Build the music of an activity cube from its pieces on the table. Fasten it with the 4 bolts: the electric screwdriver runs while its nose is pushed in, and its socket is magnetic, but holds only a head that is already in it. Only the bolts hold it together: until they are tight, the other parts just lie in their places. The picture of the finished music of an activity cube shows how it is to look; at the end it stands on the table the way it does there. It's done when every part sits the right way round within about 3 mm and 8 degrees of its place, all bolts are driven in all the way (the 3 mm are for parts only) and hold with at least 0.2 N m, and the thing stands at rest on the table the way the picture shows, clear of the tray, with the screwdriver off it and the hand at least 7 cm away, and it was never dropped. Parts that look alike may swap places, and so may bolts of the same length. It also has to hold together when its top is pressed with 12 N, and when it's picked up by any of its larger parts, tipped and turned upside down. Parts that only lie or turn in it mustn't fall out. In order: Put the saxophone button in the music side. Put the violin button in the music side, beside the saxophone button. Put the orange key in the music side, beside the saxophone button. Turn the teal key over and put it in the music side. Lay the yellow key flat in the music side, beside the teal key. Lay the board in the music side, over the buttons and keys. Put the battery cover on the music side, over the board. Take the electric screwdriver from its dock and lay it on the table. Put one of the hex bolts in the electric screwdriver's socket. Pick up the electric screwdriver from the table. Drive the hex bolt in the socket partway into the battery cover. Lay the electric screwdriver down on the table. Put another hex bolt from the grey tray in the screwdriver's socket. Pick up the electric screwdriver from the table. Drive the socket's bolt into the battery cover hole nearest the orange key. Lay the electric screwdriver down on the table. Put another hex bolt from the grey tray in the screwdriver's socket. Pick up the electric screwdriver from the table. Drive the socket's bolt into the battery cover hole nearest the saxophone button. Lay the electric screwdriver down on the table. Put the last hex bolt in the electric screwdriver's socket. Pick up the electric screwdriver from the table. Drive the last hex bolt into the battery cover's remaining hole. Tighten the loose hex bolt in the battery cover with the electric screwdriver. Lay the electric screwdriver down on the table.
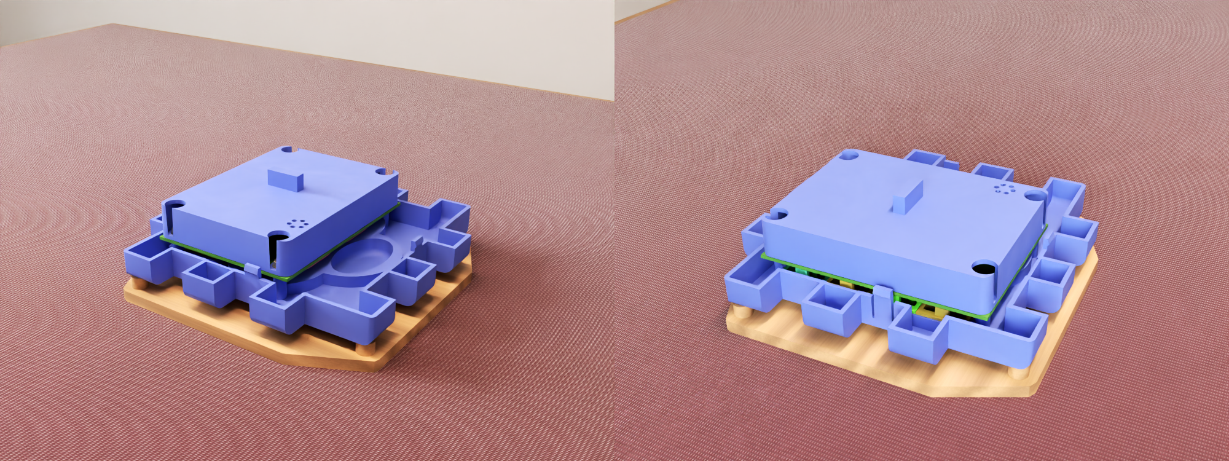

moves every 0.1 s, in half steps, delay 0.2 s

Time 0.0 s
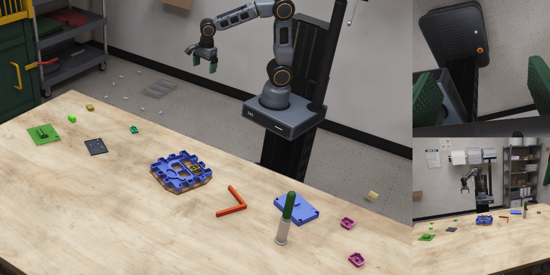C533 R515726746500600500427500568094e595648750

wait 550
B500500502
R501500496500498500500 B500500508
R502500488500496500500 B500500518
R504500478500494500500 B500500528
R506500472500492500500 B500500536
R507500473500492500500 B500500544
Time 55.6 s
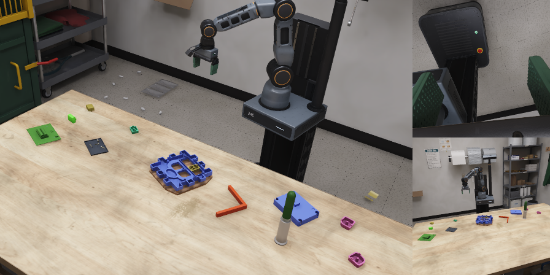C533 R516726742500600500425500566094e596648749

R507500473500492500500 B500500552
R509500475500494500500 B500500559
R510500478500494500500 B500500564
R509500482500494500500 B500500569
R508500484500494500500 B500500574
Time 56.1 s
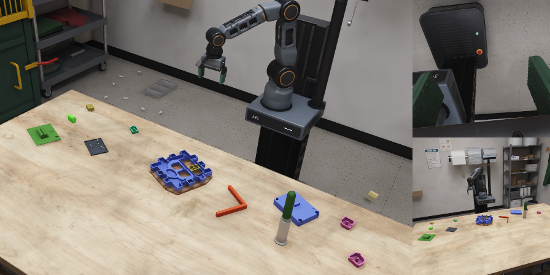C533 R525726716500600500410500543094e599648745

R509500486500496500500 B500500578
R510498489500496500500 B500500581
R508498490498496499500 B500500583
R505500493 B500500584
R503500497500498500500 B500500583
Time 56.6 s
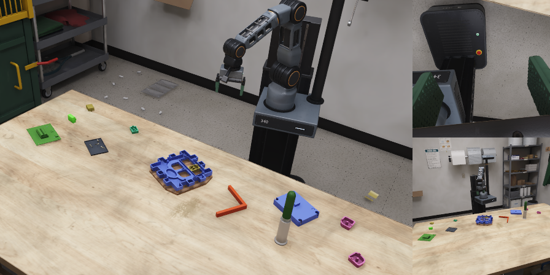C533 R545726689500600500401500511094e605648741

B500500582
R499500502500500500500 B500500579
R494500504500502500500 B500500575
R490500505500504500500 B500500570
R487500506500504500500 B500500564
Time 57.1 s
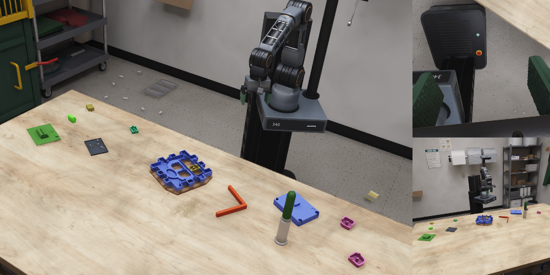C533 R568726672500600500402500482094e611648739

R485500505500504500500 B500500558
R483500507500506500500 B500500551
R481500506500506500500 B500500543
R478500507500506500500 B500500535
R476500507500508500500 B500500526
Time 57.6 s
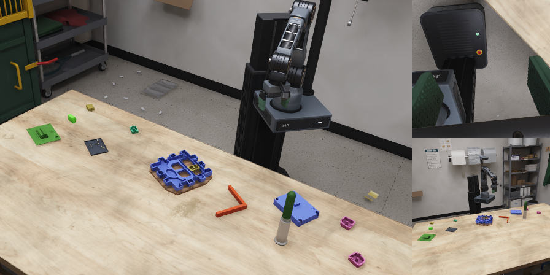C533 R586726664500600500407500464094e616648738

R474500508500508500500 B500500518
R472500507500508500500 B500500508
R474500508500508500500 B503500505
R482500504 B510500509
R498500499 B520500518
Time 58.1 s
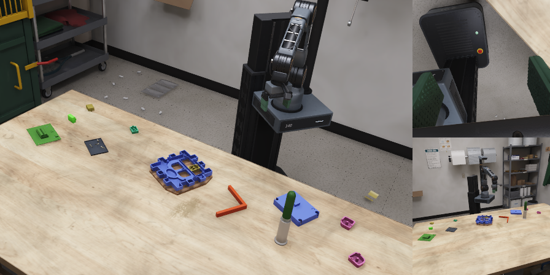C533 R589726664500600500408500462094e617648738

R513502492500496500500 B529501526
R522502491500494500500 B538501535
R524500493500492500500 B545502542
R524500493500492500500 B552502548
R523500495500494500500 B558503553
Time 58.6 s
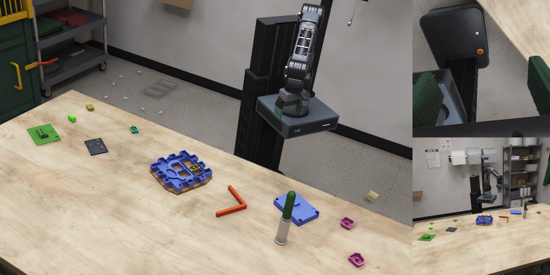C533 R604726648501600499412500453094e624648727

R518500496502496501500 B564503558
R516500497502496501500 B567504561
R511500500500496500500 B569504563
R511500500 B569504563
B570504562
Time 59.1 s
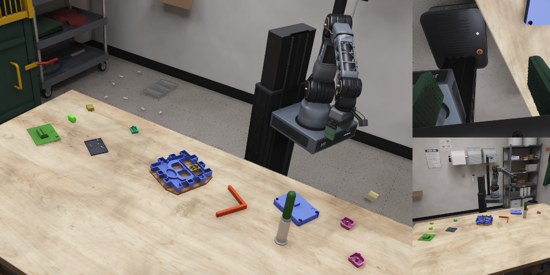C533 R648726618500600500428500431094e645648701

B568504562
B565504559
R496500501 B560503555
R490500499500502500500 B555503548
R484500497498504499500 B548502543
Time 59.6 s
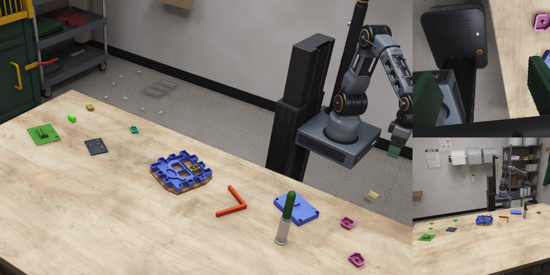C533 R698726597500600500446500416094e676648677

R484500497498506499500 B540502536
R480498497500506500500 B532501529
R481498493500506500500 B523501520
R477500492500506500500 B514501511
R475500493500508500500 B504501504
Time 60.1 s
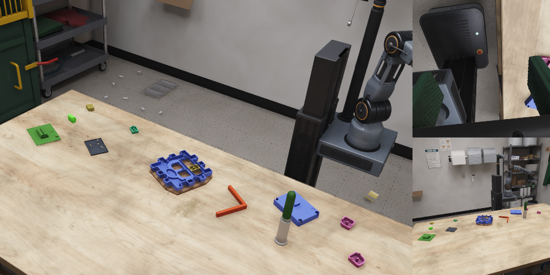C533 R726726589500600500455500411094e698648665

R475500493500508500500 B493501501
R483498494 B480501501
B469500504
B459500506
R501500503 B449500505
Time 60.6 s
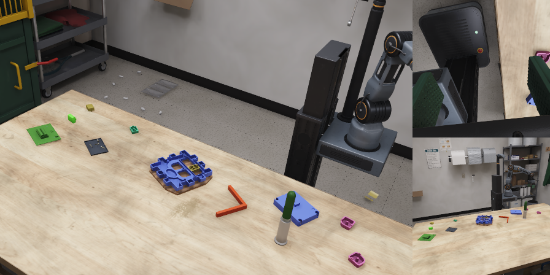C533 R718726588500600500450500413094e697648665

R497500501 B442500502
B437500502
R498500499 B435500502
R498500499 B434500502
R496500499 B436500501
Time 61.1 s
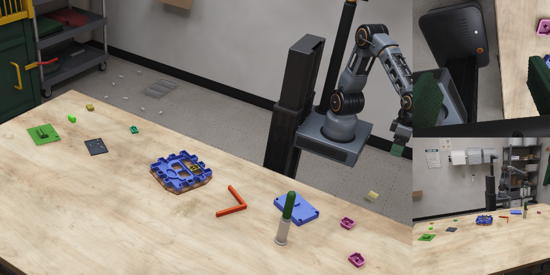C533 R693726604500600500451500413094e673648679

R499500497500502500500 B441500501
B448500501
B456500501
B466500501
B477500501
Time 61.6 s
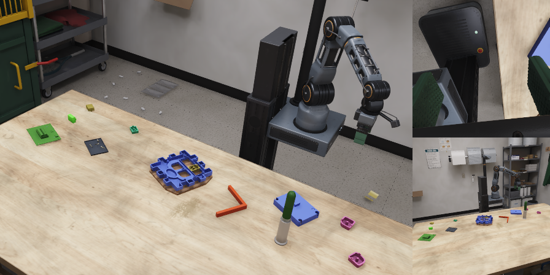C533 R665726619501600500450500413094e645648695

B489500501
hold
hold
R496500499
hold
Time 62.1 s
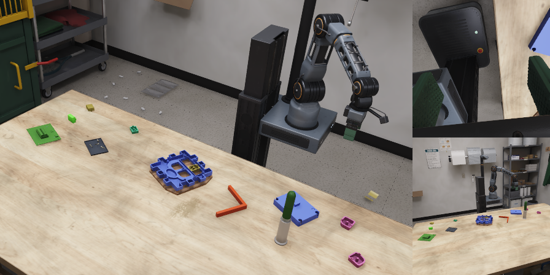C533 R659726623500600500451500413094e636648700

hold
hold
hold
hold
R502500501
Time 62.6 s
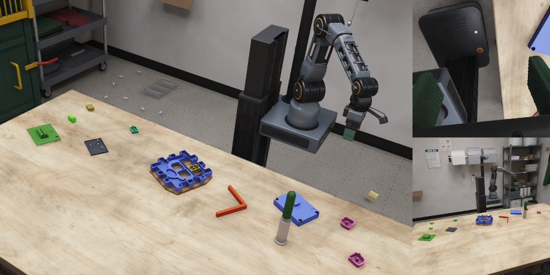C533 R658726623500600500450500413094e636648700

R500500500
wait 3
R500500500500500500460
R500506494500506500460
R502516488500514500460
R505532474500528500500
R507546462500542500467
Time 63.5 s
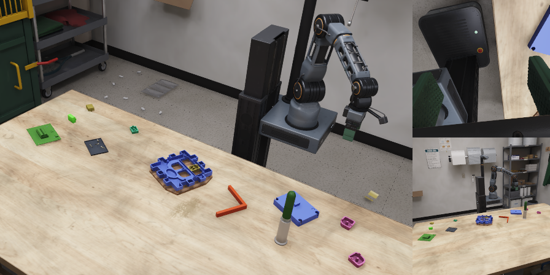C533 R658726623500600500450500413094e636648699

R507560451500552500500
R509568444500560500500
R508572441500566500500
R509574439498566499500
R509574439498566499500
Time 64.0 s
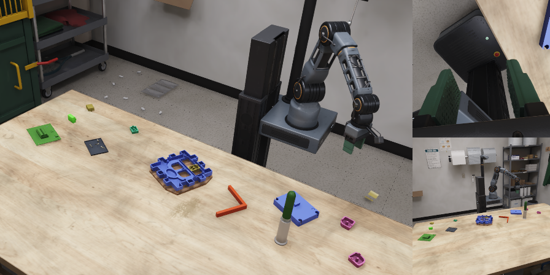C533 R659738614500600500423500436053e640652685

R511574440498566499500
R511574440498566499500
R508574441500566500500
R508574441500566500500
R507574443497566501500
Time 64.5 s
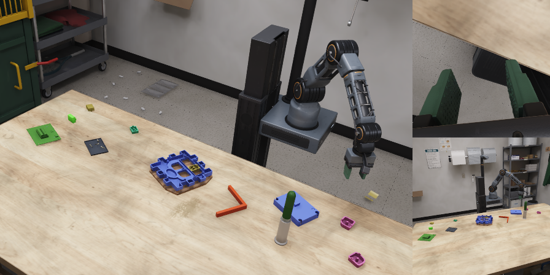C533 R662760596500600500400500499051e645663664

R507568445497562501500
R507560450498554499500
R505546462498542499500
R505530474498528499500
R503514486498514499500
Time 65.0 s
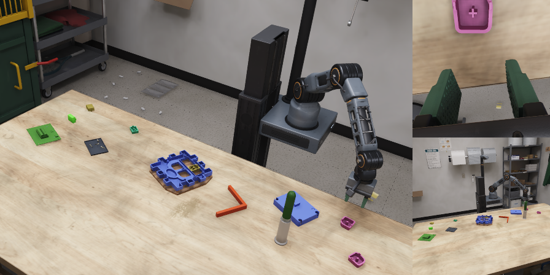C533 R664779581500600500416500554051e648680648

R502506494500506500500
hold
R500500500
hold
hold
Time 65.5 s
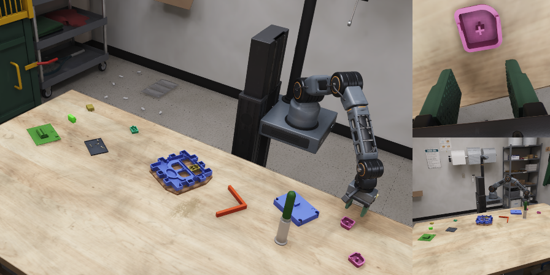C533 R665783577500600500425500566051e649685645

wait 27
R493504495
R486508486
R475516476
R466522471
R467526473500502500500
R476526479
